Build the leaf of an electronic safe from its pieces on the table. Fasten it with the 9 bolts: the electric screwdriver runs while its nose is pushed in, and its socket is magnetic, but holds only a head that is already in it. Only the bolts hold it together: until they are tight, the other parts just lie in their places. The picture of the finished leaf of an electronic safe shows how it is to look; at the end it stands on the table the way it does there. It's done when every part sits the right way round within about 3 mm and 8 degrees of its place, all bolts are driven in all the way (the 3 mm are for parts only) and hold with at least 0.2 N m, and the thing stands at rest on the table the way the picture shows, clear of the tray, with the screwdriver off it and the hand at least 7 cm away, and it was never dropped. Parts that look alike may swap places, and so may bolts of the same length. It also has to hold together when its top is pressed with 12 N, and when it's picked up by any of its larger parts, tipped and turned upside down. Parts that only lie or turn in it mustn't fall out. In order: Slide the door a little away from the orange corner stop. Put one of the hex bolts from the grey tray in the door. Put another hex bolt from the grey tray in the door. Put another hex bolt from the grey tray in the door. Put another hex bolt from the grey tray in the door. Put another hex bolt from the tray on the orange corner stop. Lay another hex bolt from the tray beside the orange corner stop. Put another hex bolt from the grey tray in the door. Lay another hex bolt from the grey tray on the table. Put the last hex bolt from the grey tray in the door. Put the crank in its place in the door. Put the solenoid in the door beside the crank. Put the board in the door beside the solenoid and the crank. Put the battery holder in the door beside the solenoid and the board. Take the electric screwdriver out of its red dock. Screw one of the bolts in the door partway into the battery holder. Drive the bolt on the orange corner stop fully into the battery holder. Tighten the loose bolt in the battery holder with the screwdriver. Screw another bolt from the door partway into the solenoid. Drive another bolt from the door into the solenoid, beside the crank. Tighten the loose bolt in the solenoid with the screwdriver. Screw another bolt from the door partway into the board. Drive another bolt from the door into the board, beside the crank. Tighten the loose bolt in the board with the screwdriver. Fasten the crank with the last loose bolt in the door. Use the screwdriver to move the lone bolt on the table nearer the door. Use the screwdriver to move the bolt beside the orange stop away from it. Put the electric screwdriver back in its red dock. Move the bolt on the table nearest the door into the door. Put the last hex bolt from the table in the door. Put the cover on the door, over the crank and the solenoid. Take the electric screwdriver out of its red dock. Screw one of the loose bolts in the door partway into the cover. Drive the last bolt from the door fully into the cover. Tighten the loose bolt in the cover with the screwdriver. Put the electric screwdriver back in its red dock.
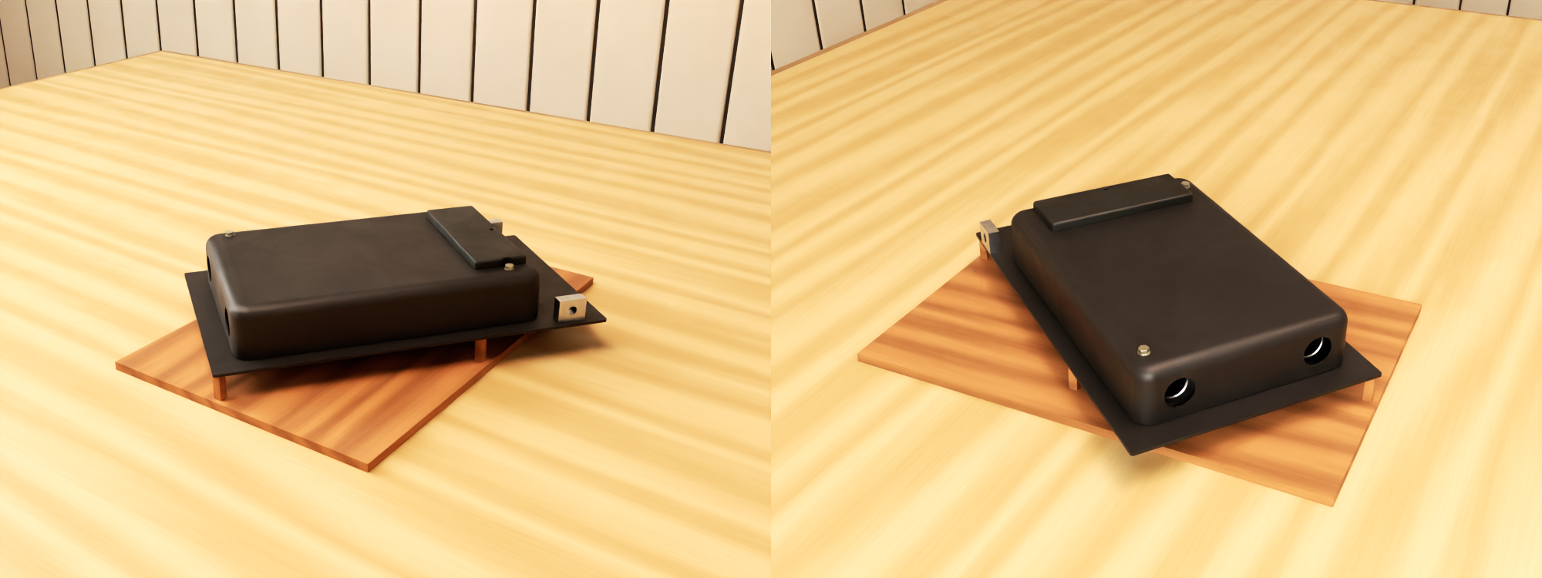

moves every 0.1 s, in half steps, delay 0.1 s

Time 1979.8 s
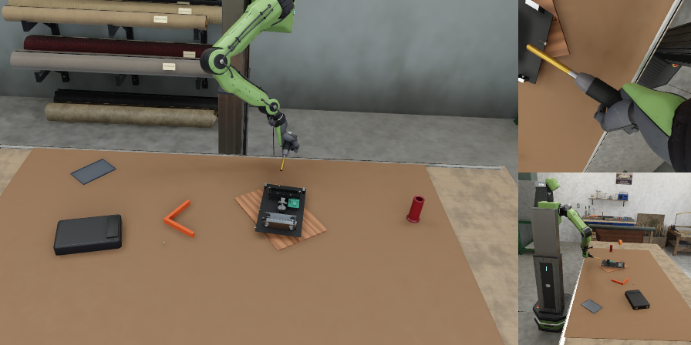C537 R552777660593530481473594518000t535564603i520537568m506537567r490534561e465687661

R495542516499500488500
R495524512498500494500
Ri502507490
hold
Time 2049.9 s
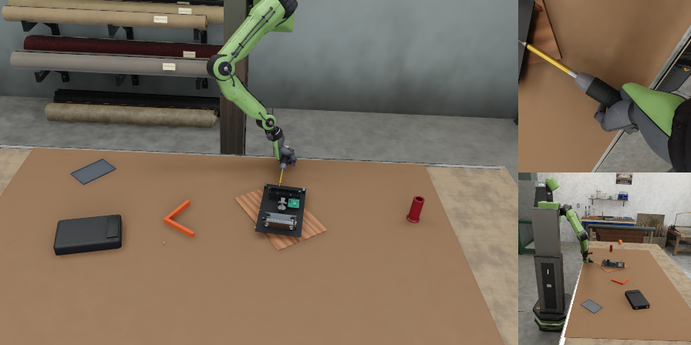C537 R552792659593531482471595514000t535564603i520537568m506537567r491534561e470696669

R496492498
R496496498500500502500
hold
Rm500509492
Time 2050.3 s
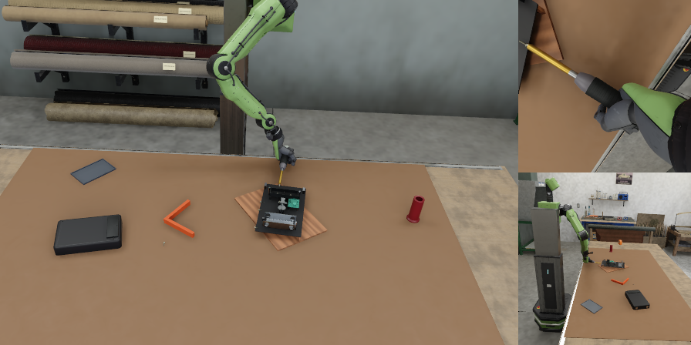C537 R551791659593531482471595514000t535564603i520537568m506537567r491534561e470695668

hold
hold
hold
Rm499509492
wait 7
Rm501509492
hold
hold
hold
hold
R500498500
R500500498
hold
hold
R500500500
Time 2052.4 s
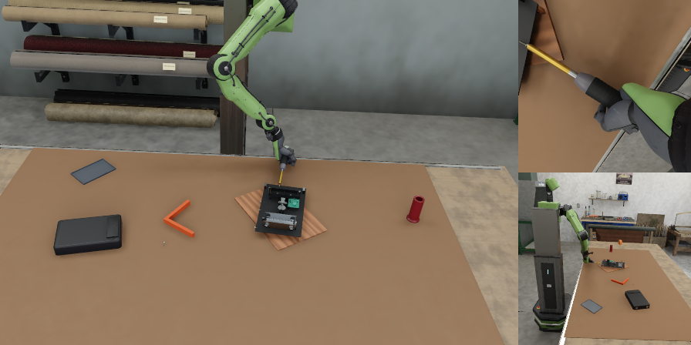C537 R551791658593531482471595514000t535564603i520537568m506537567r491534561e470695668

Rm499509492
hold
R498498500i501508491
R498498498
hold
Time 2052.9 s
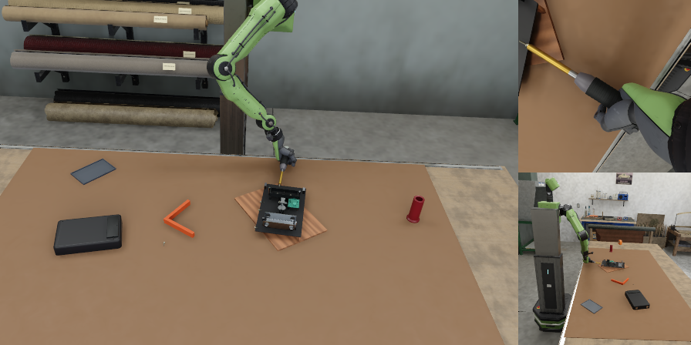C537 R551792658593531481471595514000t535564603i520538568m505537567r490534561e470695668

hold
Rm500509492
hold
hold
hold
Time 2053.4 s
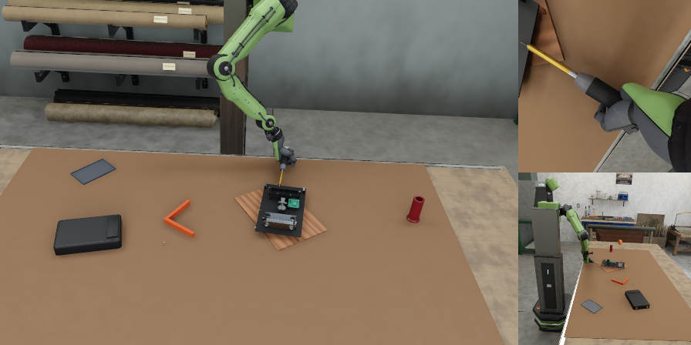C537 R551792658593531482471595514000t535564603i520538568m505537567r491534561e471695667

Ri501507490m501509492
hold
hold
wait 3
Rr499509492
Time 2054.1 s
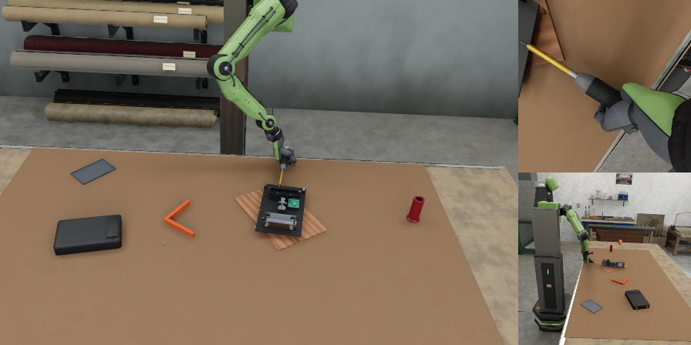C537 R551792658593531482471595514000t535564603i520538568m506537567r491534561e471695667

Rm500509491
hold
Rr499509491
Rm499509492
